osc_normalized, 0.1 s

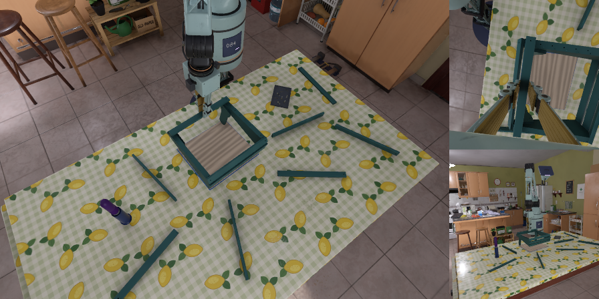R 467 -390 205, -5 -1 -100, 100 7 -5, 25. Base. Camera 1077 -705 1050, -41 28 -87, 57 82 0

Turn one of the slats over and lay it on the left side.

[-0.003, 0.002, -0.020, 0.000, 0.000, 0.000, 1.00, 0.000, 0.000, 0.000]
